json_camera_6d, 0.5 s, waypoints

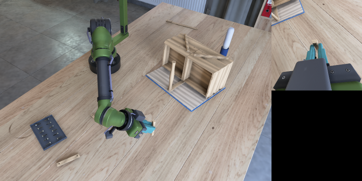R 51 137 857, 66 28 70, 43 62 -65, 12. Camera 1533, 1 -72 -69
{"arm": {"position": [0.051, 0.137, 0.857], "rotation": [0.618, -0.731, -0.289, 0.434, 0.624, -0.650], "gripper": 0.012}}

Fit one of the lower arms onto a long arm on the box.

{"arm": {"position": [0.131, -0.043, 0.881], "rotation": [0.671, -0.693, 0.263, 0.705, 0.489, -0.513], "gripper": 0.009}}
